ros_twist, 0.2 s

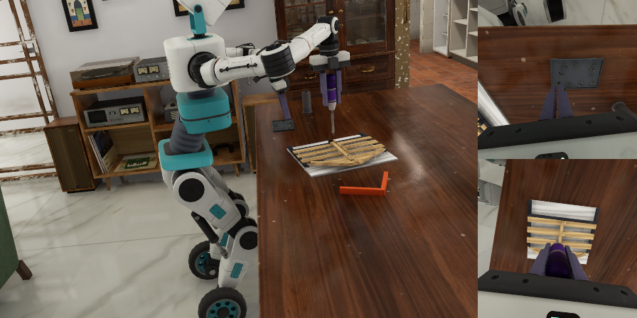R 463 -304 206, 0 0 -100, 100 -4 0, 35. L 402 66 64, 16 -3 -99, 10 99 -1, 6. Base. Camera -128 -1794 663, 14 92 -37, 97 -20 -13

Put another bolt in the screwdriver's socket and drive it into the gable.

right_twist: {linear: {x: 0.024, y: -0.207, z: -0.031}, angular: {x: 0.00, y: -0.01, z: 0.04}}
right_gripper: {position: 0.000}
left_twist: {linear: {x: -0.066, y: 0.031, z: -0.021}, angular: {x: -0.03, y: 0.40, z: 1.76}}
left_gripper: {position: 0.008}
cmd_vel: {linear: {x: 0.000, y: 0.000}, angular: {z: 0.00}}
